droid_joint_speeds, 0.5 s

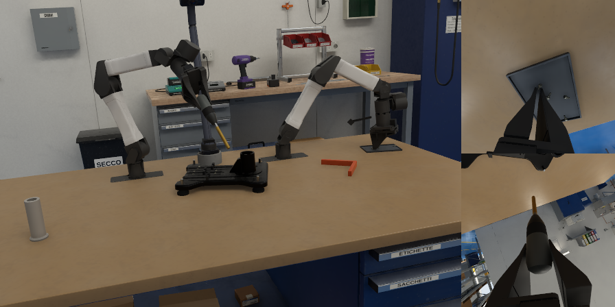R joints 61 -21 102 45 126 38, 285 -54 1045, 83 29 -48, -20 95 23, 37. L joints -77 31 88 55 87 -34, 130 681 776, 7 8 -99, -69 73 1, 7. Camera 1686 -300 1251, -94 22 -26, 24 97 -6

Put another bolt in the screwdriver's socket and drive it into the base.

[0.00, 0.00, 0.00, 0.00, 0.00, 0.00, 0.64, 0.00, 0.00, 0.00, 0.00, -0.01, 0.00, 1.00]
